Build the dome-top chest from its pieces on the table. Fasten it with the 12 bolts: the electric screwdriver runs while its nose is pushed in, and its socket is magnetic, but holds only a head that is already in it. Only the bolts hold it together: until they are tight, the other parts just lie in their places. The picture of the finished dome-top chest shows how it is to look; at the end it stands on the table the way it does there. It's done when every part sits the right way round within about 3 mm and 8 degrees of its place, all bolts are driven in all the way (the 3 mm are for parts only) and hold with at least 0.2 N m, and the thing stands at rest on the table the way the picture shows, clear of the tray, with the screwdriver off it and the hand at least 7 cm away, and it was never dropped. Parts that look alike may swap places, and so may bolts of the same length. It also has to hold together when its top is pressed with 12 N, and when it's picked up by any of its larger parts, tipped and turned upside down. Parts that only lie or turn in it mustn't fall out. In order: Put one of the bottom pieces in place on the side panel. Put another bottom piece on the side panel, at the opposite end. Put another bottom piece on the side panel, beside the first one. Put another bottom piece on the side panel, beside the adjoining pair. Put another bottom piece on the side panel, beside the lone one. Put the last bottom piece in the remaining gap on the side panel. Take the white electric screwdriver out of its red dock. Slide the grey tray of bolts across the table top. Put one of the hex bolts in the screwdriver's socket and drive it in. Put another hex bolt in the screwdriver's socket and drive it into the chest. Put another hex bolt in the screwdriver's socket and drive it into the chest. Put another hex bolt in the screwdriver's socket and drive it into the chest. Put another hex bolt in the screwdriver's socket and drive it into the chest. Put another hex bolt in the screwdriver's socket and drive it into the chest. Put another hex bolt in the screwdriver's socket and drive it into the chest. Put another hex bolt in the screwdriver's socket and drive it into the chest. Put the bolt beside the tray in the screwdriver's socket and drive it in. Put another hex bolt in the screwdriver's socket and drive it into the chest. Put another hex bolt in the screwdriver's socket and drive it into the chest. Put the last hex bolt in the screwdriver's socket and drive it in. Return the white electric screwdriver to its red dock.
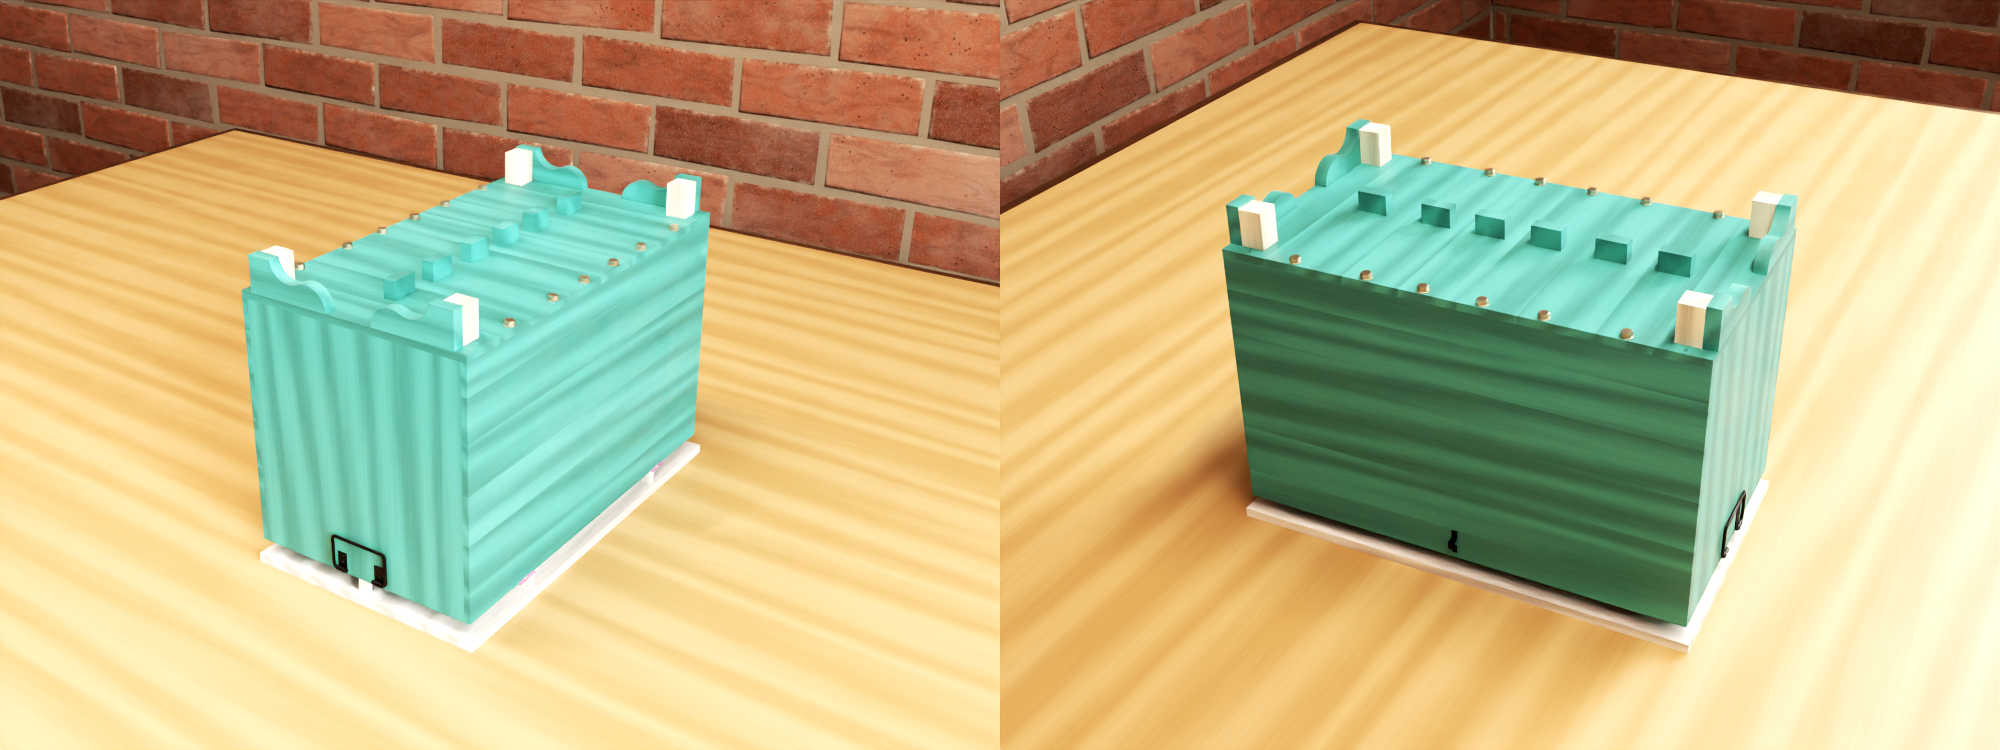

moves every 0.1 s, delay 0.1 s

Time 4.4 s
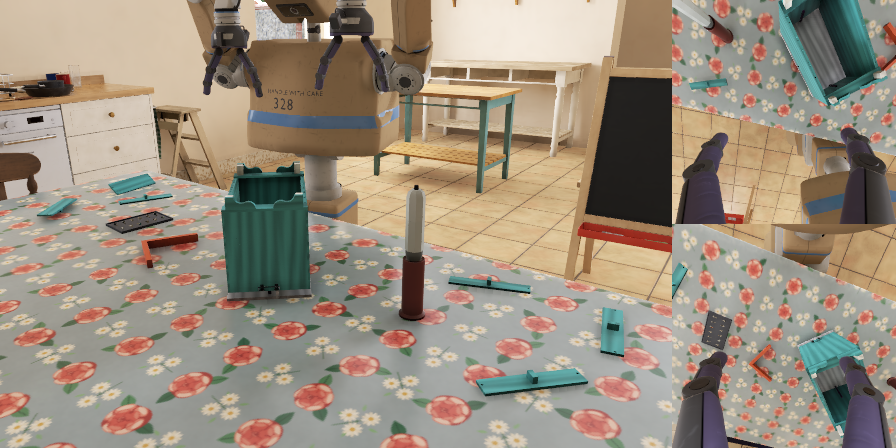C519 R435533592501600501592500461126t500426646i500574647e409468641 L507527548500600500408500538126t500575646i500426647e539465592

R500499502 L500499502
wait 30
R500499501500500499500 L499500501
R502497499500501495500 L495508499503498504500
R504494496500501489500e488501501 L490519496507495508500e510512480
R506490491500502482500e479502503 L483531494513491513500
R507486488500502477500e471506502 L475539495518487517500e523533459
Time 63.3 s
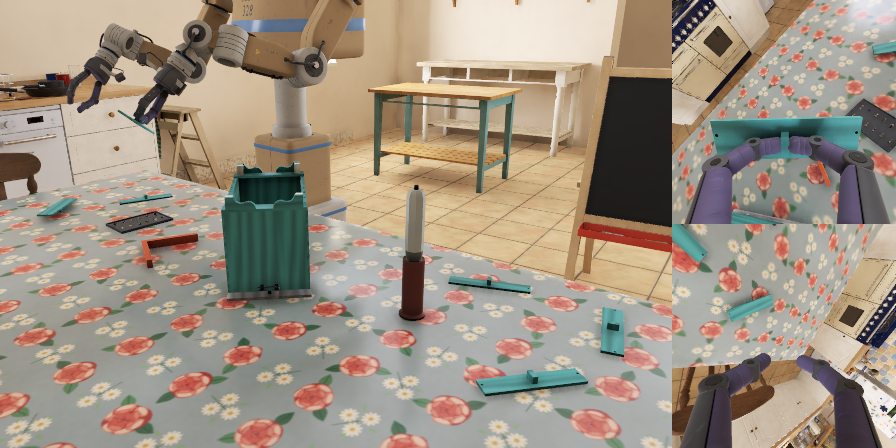C519 R311548652456574449487439422029t500477646i500522646e378529725 L387548561442574466487532594003t500511629i500492630e479522608

B493546477
B493545477
B494537481
B496521489
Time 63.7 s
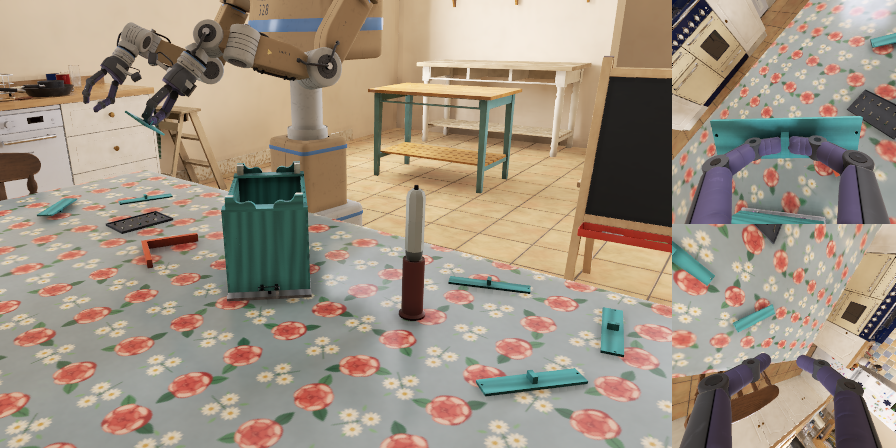C519 R325547650453574452483439422029t500477646i500522646e394529719 L395548554439574470492532594003t500511629i500492630e488522596

B497512494
B495517491
B492530484
B489541478
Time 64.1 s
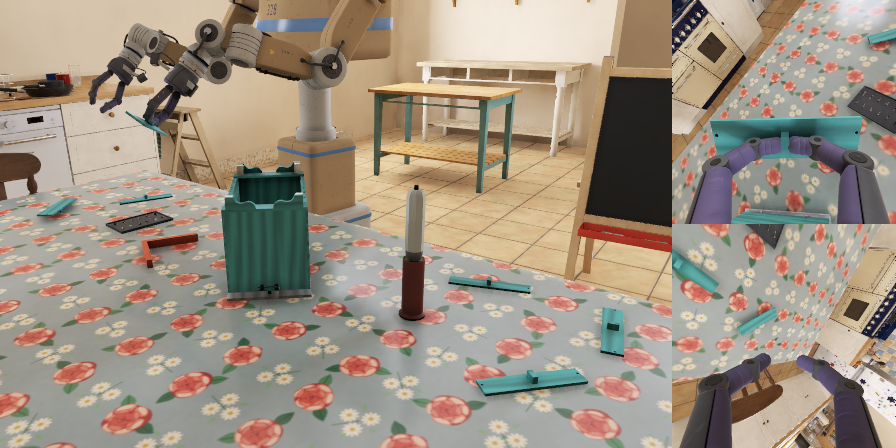C519 R329548652452574454480439424029t500477646i500522646e405529716 L396548553439574472496533594003t500511629i500492630e494522589

Li500507497 B488544477
B489542478
B492532483
B495517490
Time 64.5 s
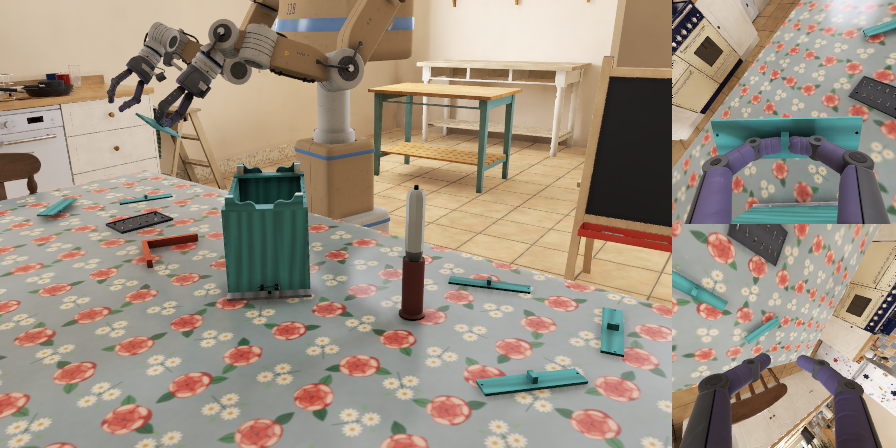C519 R345547649448574457476439424029t500477646i500522646e420529711 L405548547437574476502532595003t500511629i500492630e502522579

Li500507496 B496512494
B493518491
B489531484
B486540479
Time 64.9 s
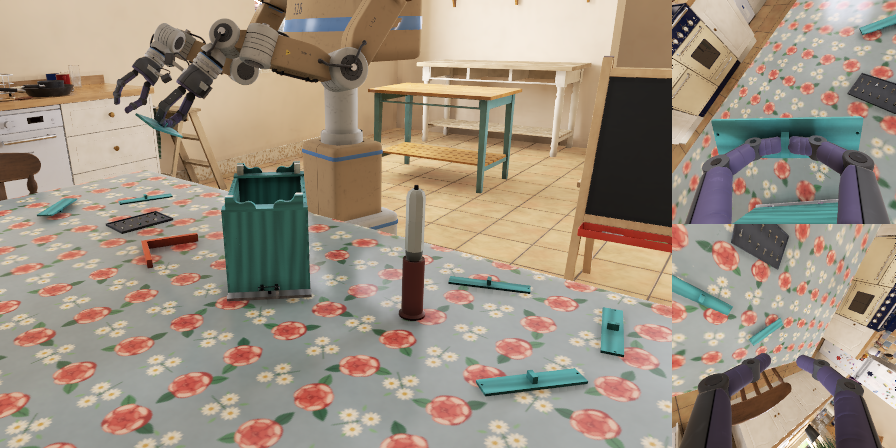C519 R346548651448574458473439425029t500477646i500522646e425529709 L405548547437574477504533594003t500511629i500492630e504522576

B485543477
B486540478
B489530484
B494516492
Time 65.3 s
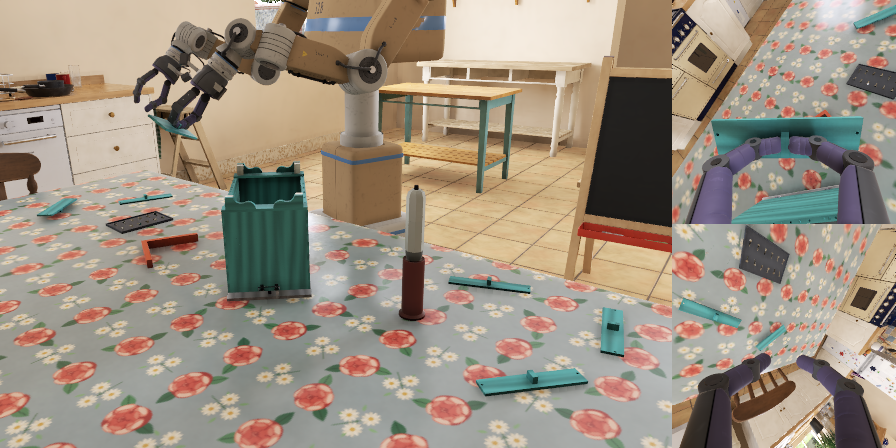C519 R362547648445574461470439427029t500477646i500522646e442529704 L414548541435574481509532594003t500511629i500492630e513522566

hold
hold
hold
hold
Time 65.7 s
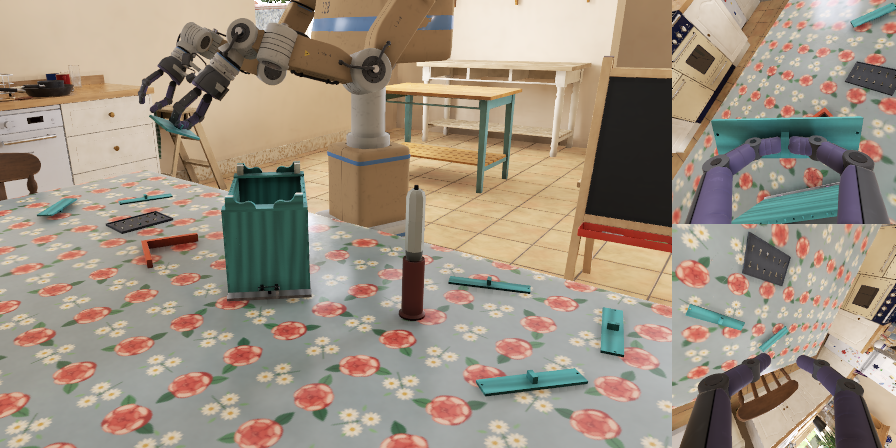C519 R364548649445574462468439427029t500477646i500522646e446529702 L414548541435574482511532594003t500511629i500492630e515522563

hold
hold
hold
hold
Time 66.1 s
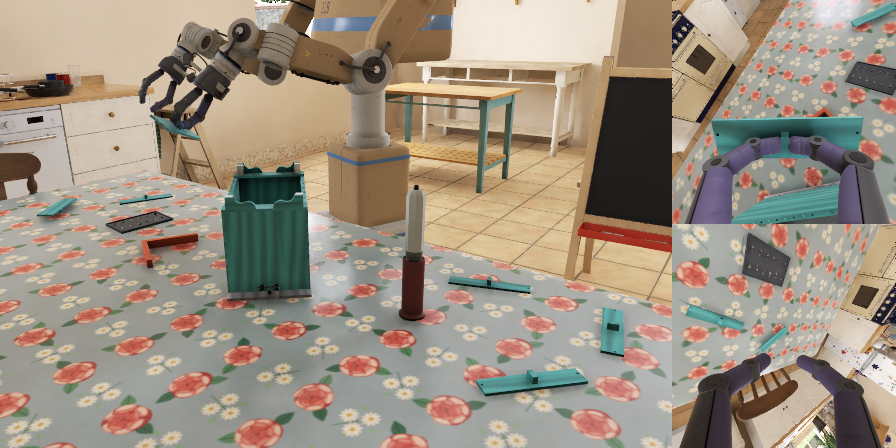C519 R365547648444574462468439427029t500477646i500522646e446529702 L415548541435574482511532594003t500511629i500492630e515522563

hold
hold
hold
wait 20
L502499500501499500500
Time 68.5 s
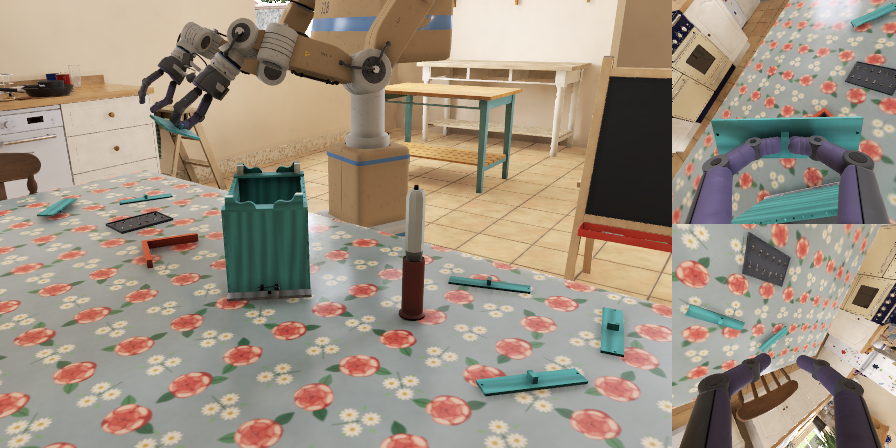C519 R364547648444574462468439427029t500477646i500522646e446529702 L415548541435574482511532594003t500511629i500492630e515522563

L502503498504496499500
L503507496508492497500
L508509492513486496500
L515509488516480495500
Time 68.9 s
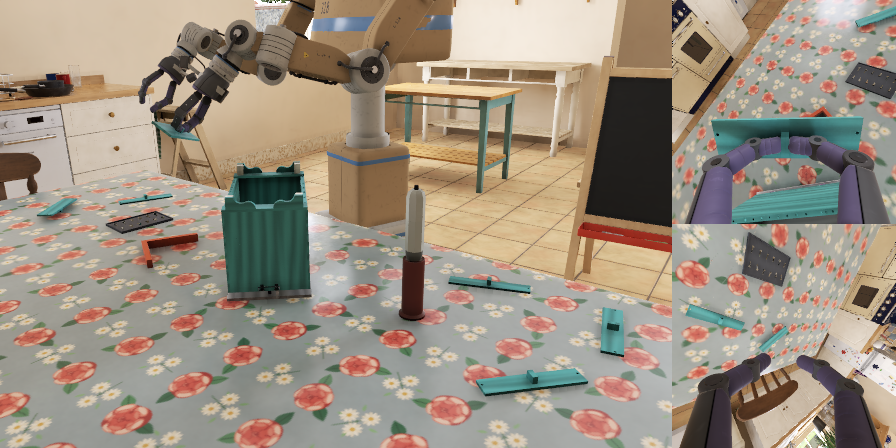C519 R364547648444574462468439427029t500477646i500522646e446529702 L416551539440578483501522598003t500511629i500492630e513521565

L522509484517477493500
L527509481518475492500
L530508479517474492500
L531508478516474492500
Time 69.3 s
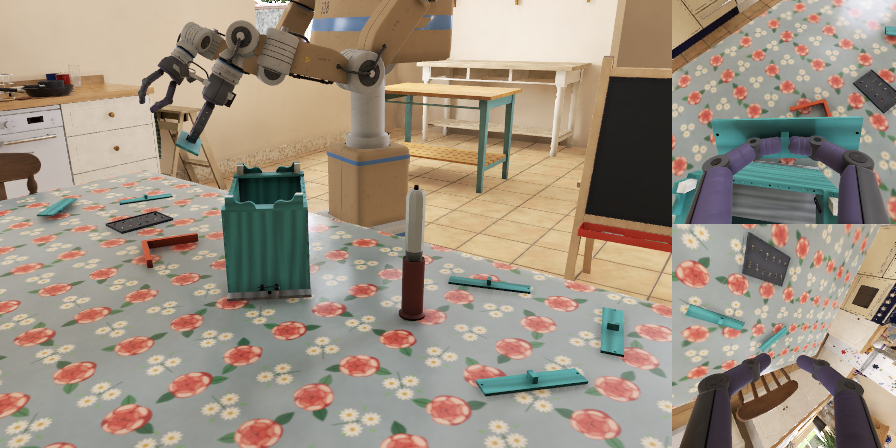C519 R364547648444574462468439427029t500477646i500522646e446529702 L425555533451586486473501596003t500511629i500492630e511522568

L531507477515473492500
L530507477514473492500
L532507476513472491500
L534508476511472490500
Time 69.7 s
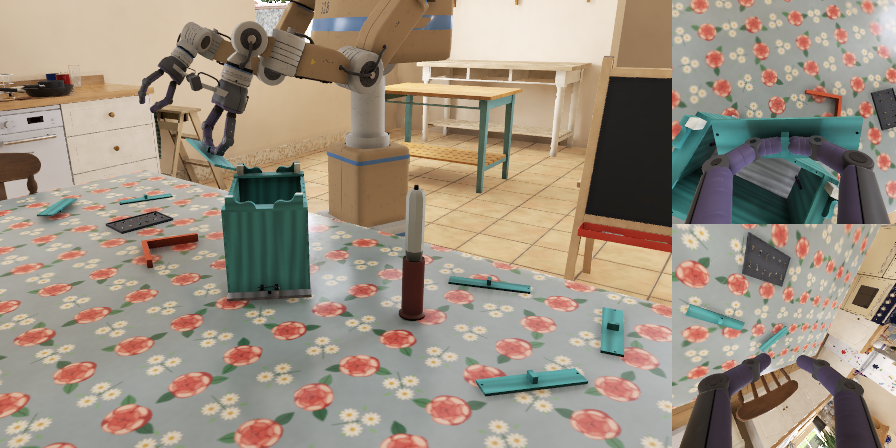C519 R364547648444574462468439427029t500477646i500522646e446529702 L439559523467594490435485575003t500511629i500492630e511521567

L534508477510471490500
L533508477509471490500
L532508478508471490500
L531507479507471489500
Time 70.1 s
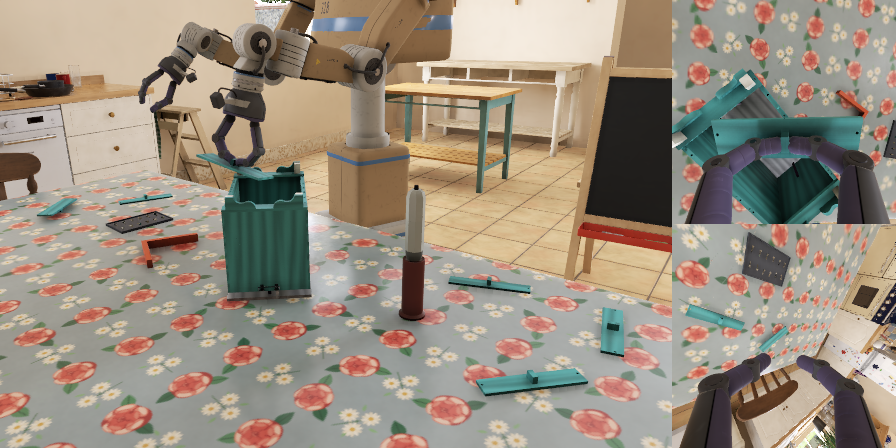C519 R365547648444574462468439427029t500477646i500522646e446529702 L453563513484598493409488540003t500511629i500492630e512519561

L529508482505471489500
L526510484504471489500t500496498
L521512488503474490500
L513512492501479492500
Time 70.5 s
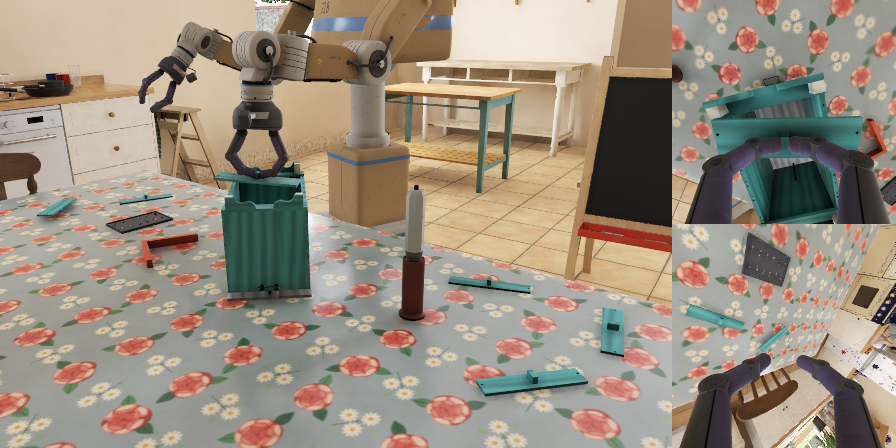C519 R365547648444574462468439427029t500477646i500522646e446529702 L463568507500600498400500501003t500511629i500492630e513515554

L507514497500487495500
L503513500
L501508502
L501502502
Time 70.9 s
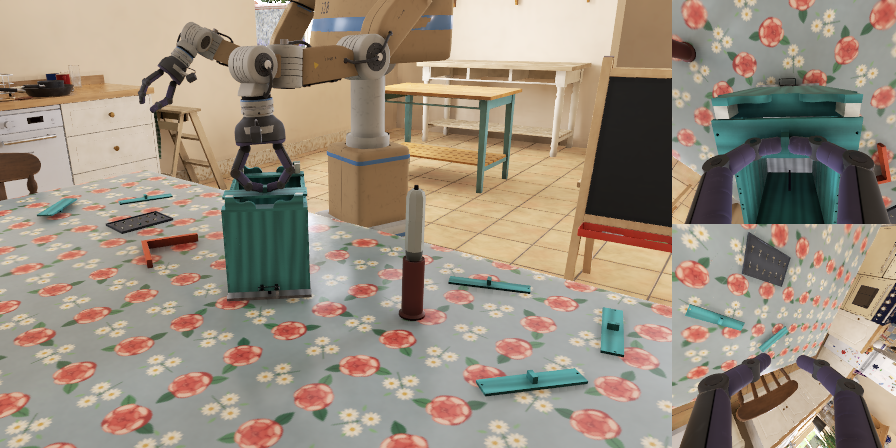C519 R364547648444574462468439427029t500477646i500522646e446529702 L465574506505600498401505490003t500511629i500492630e513513552

hold
hold
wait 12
L501500503
L501502504501499501500i500506497
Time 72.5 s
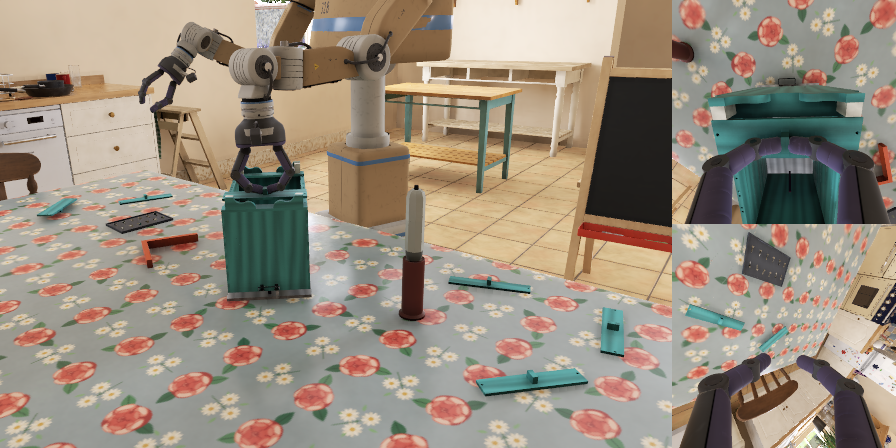C519 R365547648444574462468439427029t500477646i500522646e446529702 L465574506505600498401505490003t500511629i500492630e513514553

L501502504t500497499
L501501502
hold
hold
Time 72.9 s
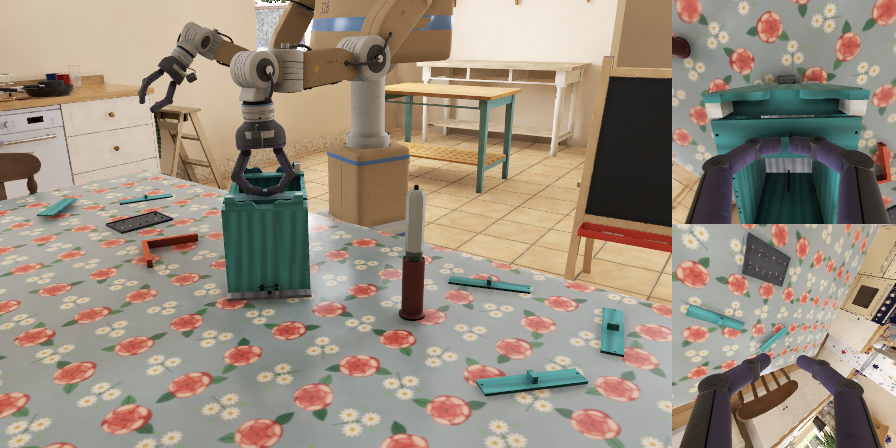C519 R365547648444574462468439427029t500477646i500522646e446529702 L464575507504600499401504489003t500512630i500492630e513514553

hold
hold
hold
hold
hold
Li500505497
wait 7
L502499502499500501500
L502500501
L502501501
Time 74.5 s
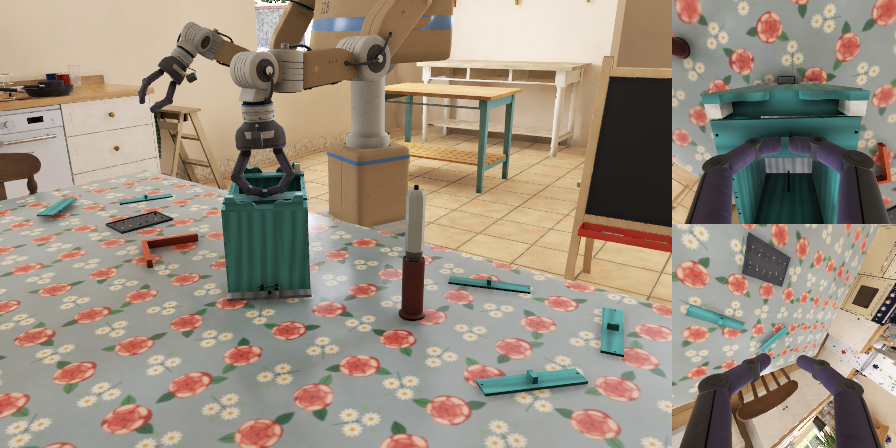C519 R364547648444574462468439427029t500477646i500522646e446529702 L465576507503600498401503489003t500512630i500492630e513515554

L501501501
L501501501
L501500501
hold
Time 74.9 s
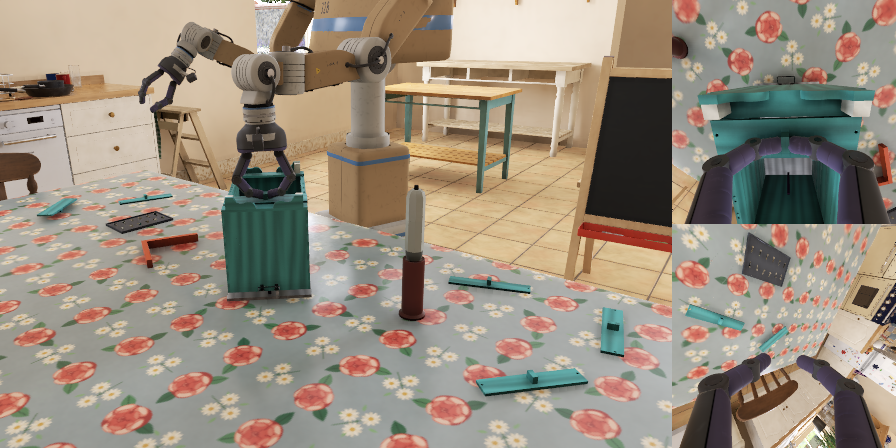C519 R365547648444574462468439427029t500477646i500522646e446529702 L465577507503600498401503489003t500512630i500492630e513515554

L502499501
L502500500
L502501500
L501501501
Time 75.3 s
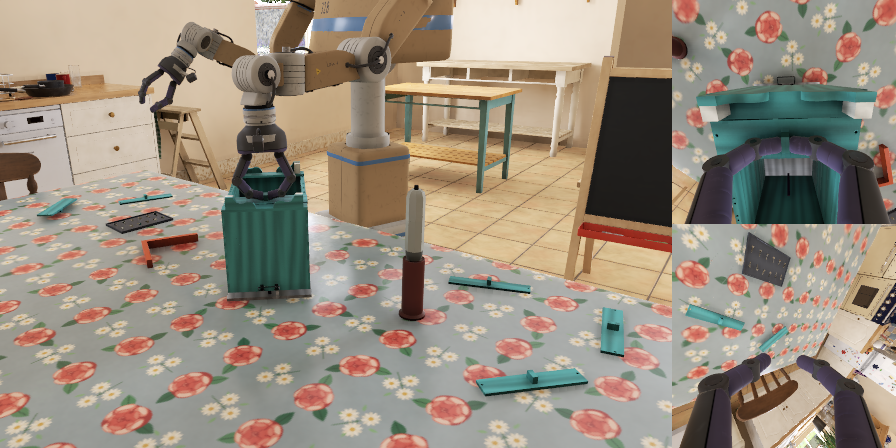C519 R365547648444574462468439427029t500477646i500522646e446529702 L465577507503600498401503489003t500512630i500492630e513515554

L501498501
hold
Li500506497
L502498501t500496498
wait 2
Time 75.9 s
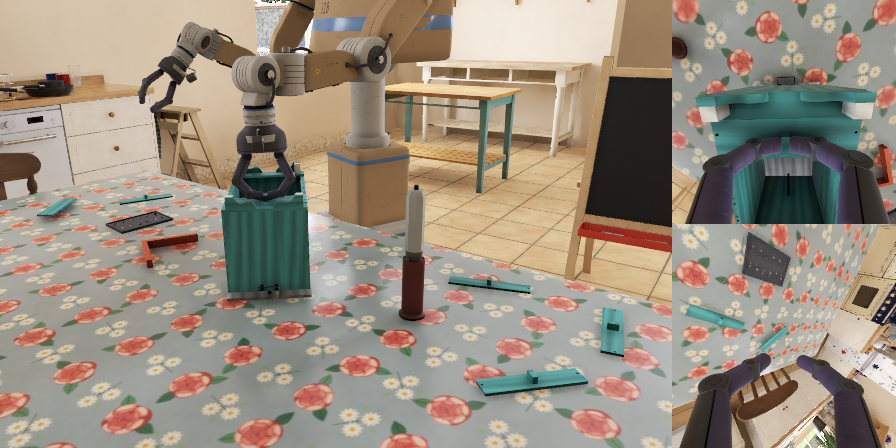C519 R364547648444574462468439427029t500477646i500522646e446529702 L465577507503600498401503489002t500511630i500493630e513515554

hold
hold
hold
hold
hold
hold
hold
hold
hold
hold
hold
hold
L502499501
hold
hold
hold
L502499501
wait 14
Lt500498498i500503498
Lt500499500i500501500
Lt500502500i500498500
Lt500504500i500496500
Lt500508500i500490500
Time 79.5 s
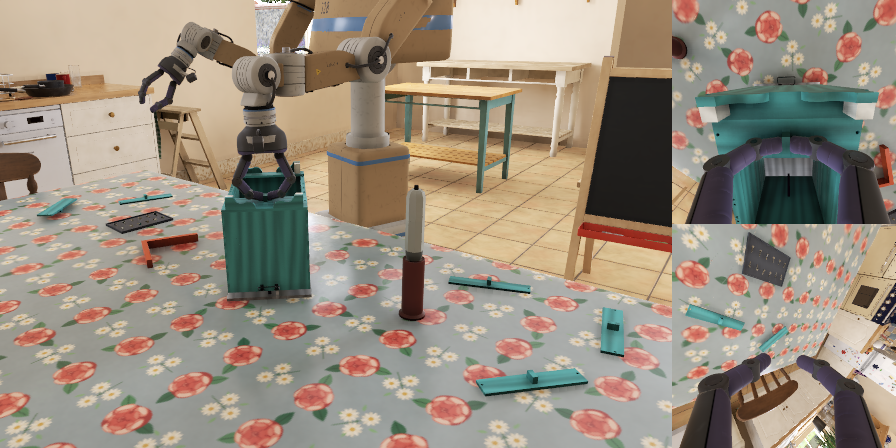C519 R365547648444574462468439427029t500477646i500522646e446529702 L465578507503600498401503489005t500513629i500491630e513515554

L501498500t500512501i500489500
Lt500511502
Lt500509502
Lt500505501
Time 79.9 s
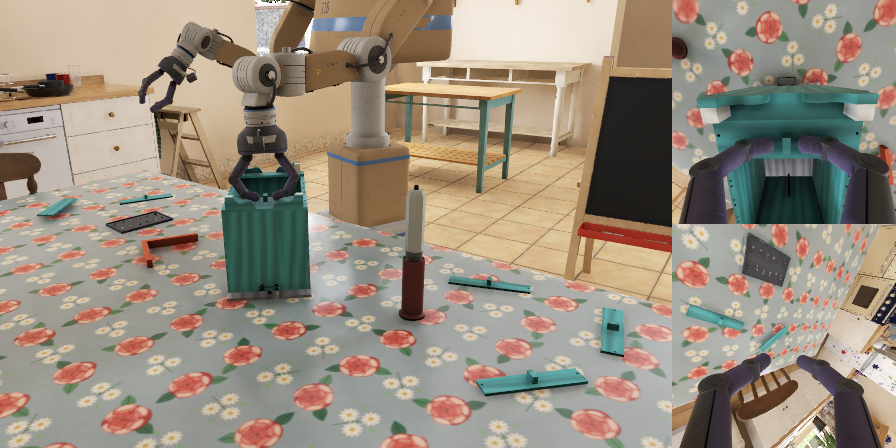C519 R365547648444574462468439427029t500477646i500522646e446529702 L465577506503600498401503489026t500524630i500481630e513515553

Lt500503500
hold
Lt500500501
Lt500499500
hold
Lt500498500
Lt500497500
Lt500497501
hold
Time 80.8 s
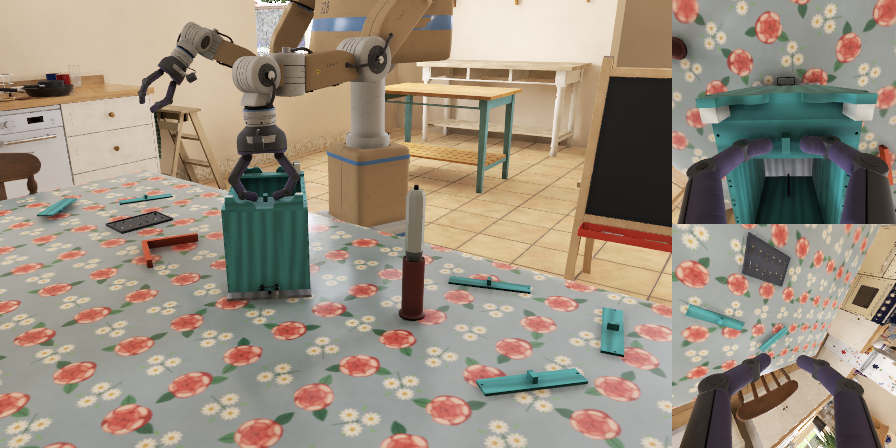C519 R364547648444574462468439427029t500477646i500522646e446529702 L465577506503600498401503489026t500523630i500481630e513515553

Lt500498501
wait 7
Lt500501499
hold
hold
hold
hold
Lt500500501
hold
hold
hold
hold
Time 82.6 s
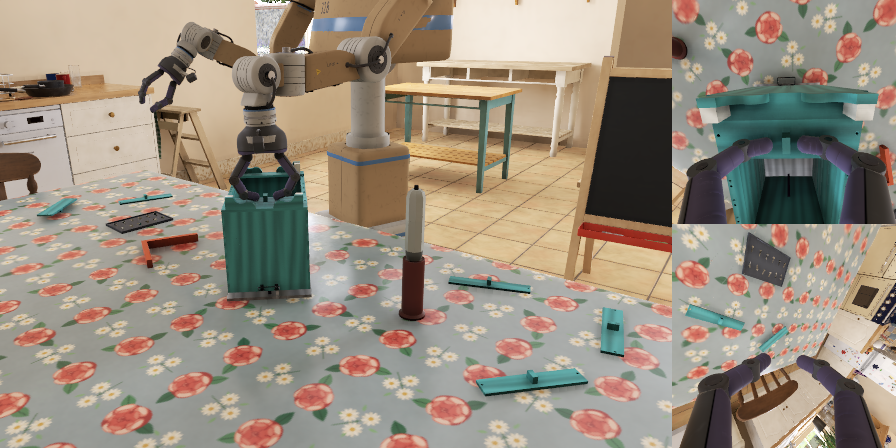C519 R365547648444574462468439427029t500477646i500522646e446529702 L465577506503600498401503489025t500522630i500481630e513515553

hold
hold
hold
Lt500501500
Lt500501501
hold
hold
hold
hold
hold
hold
hold
hold
Lt500501500
hold
hold
hold
Lt500501501
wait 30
Lt500500501
hold
hold
hold
hold
Lt500501501
hold
hold
hold
hold
hold
hold
hold
hold
hold
hold
hold
hold
hold
hold
hold
hold
L502498501t500502500
L502491501
L501483501499500501500
L499477499497500504500t500498500
L496475498494501508500
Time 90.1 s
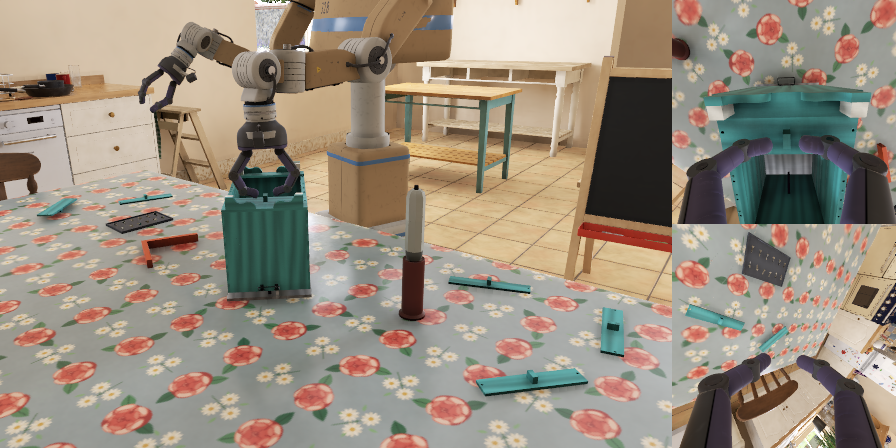C519 R364547648444574462468439427029t500477646i500522646e446529702 L465573506502600497401502489027t500524631i500481630e514516554

L488472493490501515500t500497499
L481470488486501520500
L475467483484501523500
L473467482484501523500
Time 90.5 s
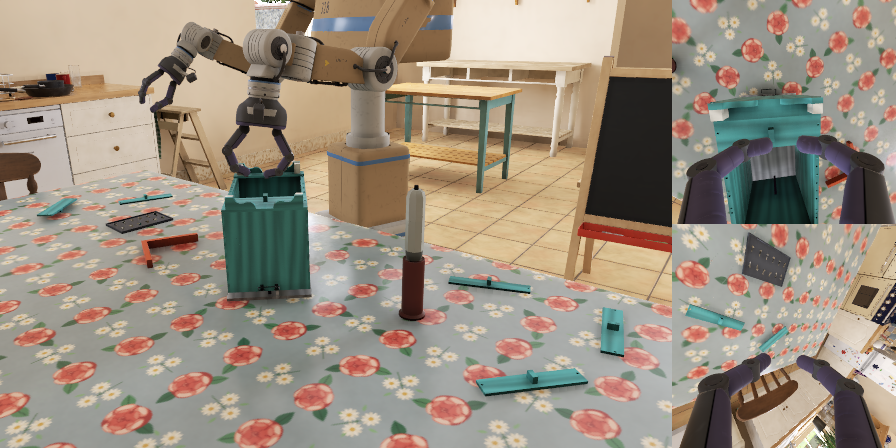C519 R365547648444574462468439427029t500477646i500522646e446529702 L458562502480596482403479492024t500521630i500481630e518521559

L473469481484500523500
L475473482485500521500
L482479486488500517500
L488485491491501512500
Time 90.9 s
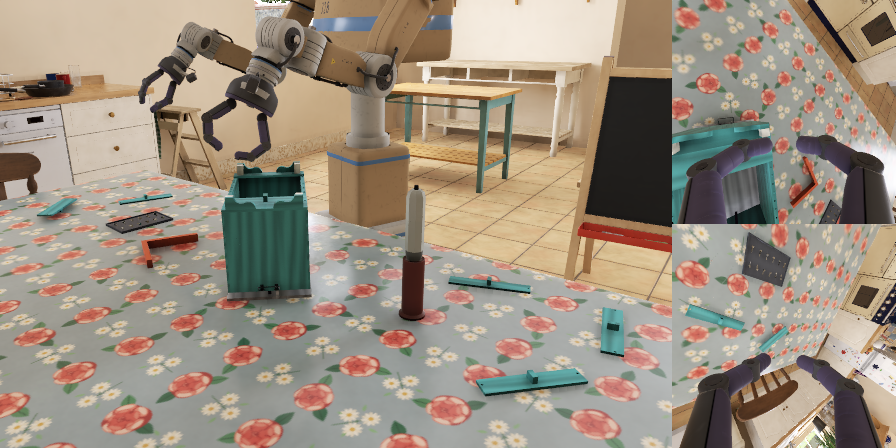C519 R365547648444574462468439427029t500477646i500522646e446529702 L447550494454581463413450500023t500521630i500480630e517523565

L494492496495500507500
L499496499
hold
hold
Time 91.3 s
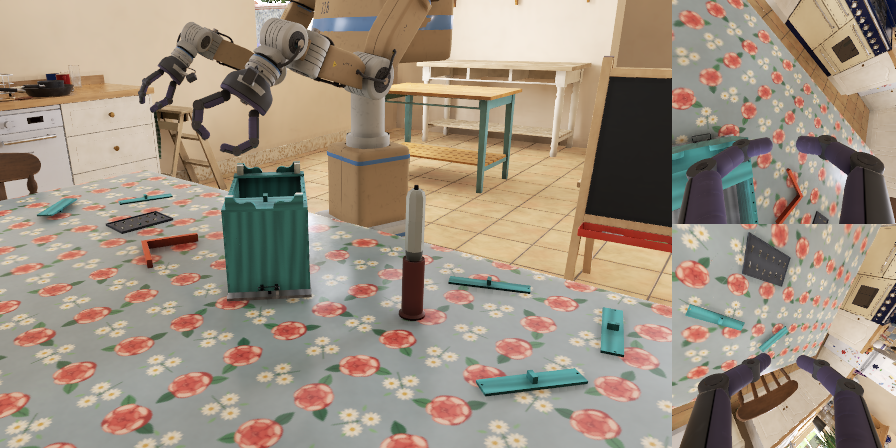C519 R364547648444574462468439427029t500477646i500522646e446529702 L444548492447574459418443504023t500521630i500480630e516524566

hold
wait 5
L501500501499501499500t500501500i500498500
L500506499495505497500e505501494
L502513497491510495500i500499500
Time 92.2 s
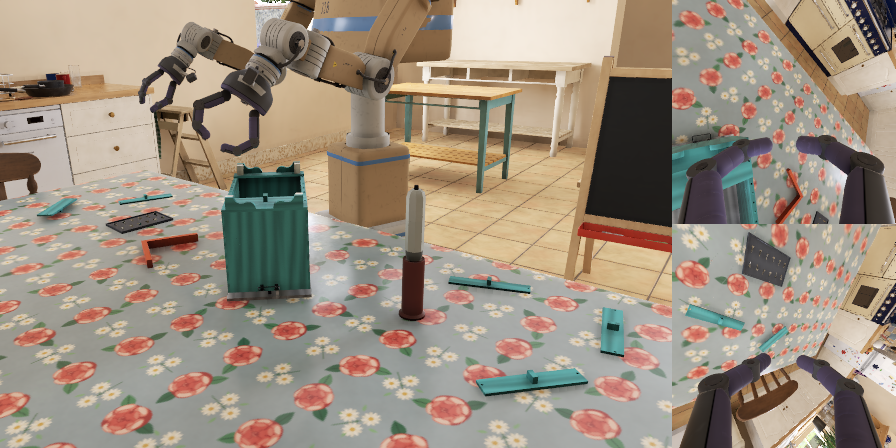C519 R365547648444574462468439427029t500477646i500522646e446529702 L444548492447574459417444504024t500521630i500480630e516524566

L508517497485515492500
L515517498481518490500
L523514500479520488500
L528510501478521487500e537512495
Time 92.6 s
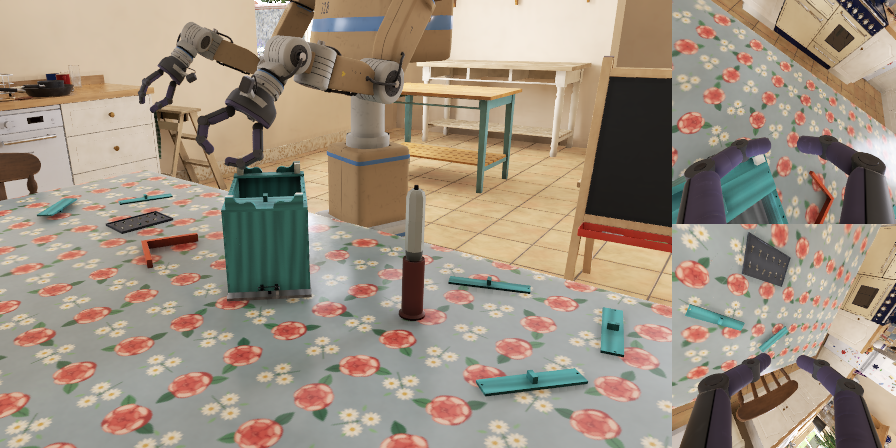C519 R364547648444574462468439427029t500477646i500522646e446529702 L448555490448571454415460534026t500522630i500479630e527529565

L534507502478521485500
L537505503479520485500
L541503504480520484500
L544502505480521483500e548502496
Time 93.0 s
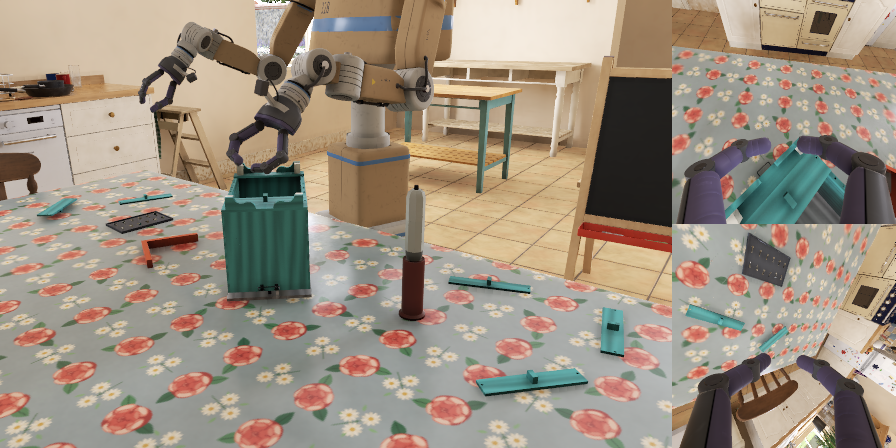C519 R365547648444574462468439427029t500477646i500522646e446529702 L462558491448568447425493565026t500522630i500479630e545533564

L546501504481521483500
L548501504482521481500
L549501504483520480500e550490492
L550501504483520480500
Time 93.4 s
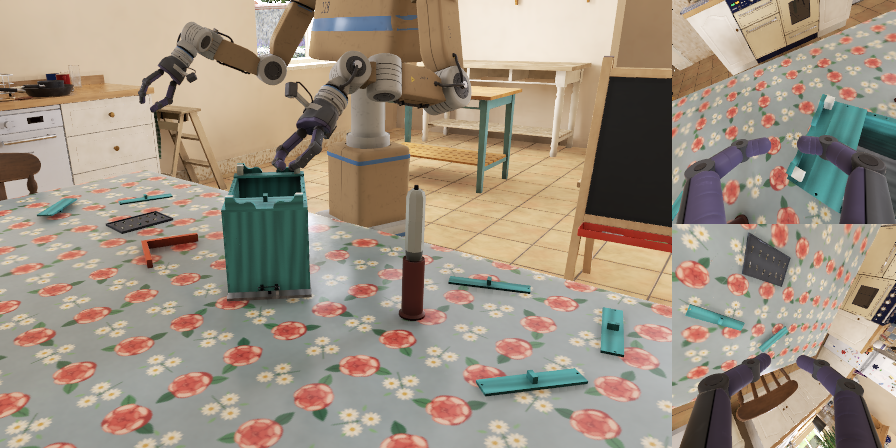C519 R365547648444574462468439427029t500477646i500522646e446529702 L478559492450566445446525580026t500522630i500479630e561532563

L550502504485521479500
L551502505486522478500
L552502507488522478500
L552502508490521478500
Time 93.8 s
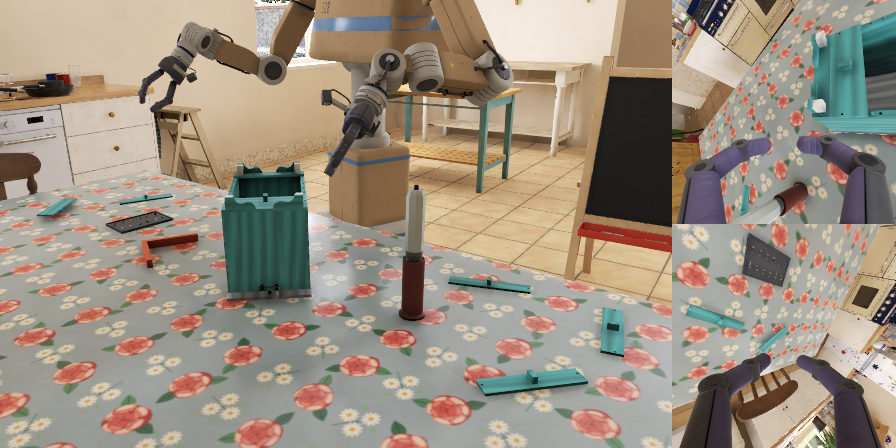C519 R365547648444574462468439427029t500477646i500522646e446529702 L501560495454569445488557581026t500522630i500479630e587522561

L552503507491522477500
L552505507492523476500
L551508506494523477500
L551509506496524477500
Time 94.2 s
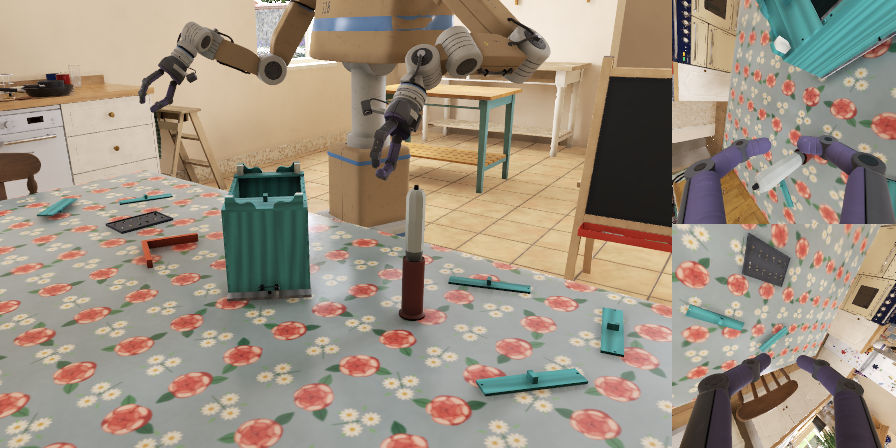C519 R365547648444574462468439427029t500477646i500522646e446529702 L522563498460577449533563570026t500522630i500479630e602509560

L550511506498524478500
L549512507500525478500
L547516505501526479500e509482496
L544520504503526480500e502494497
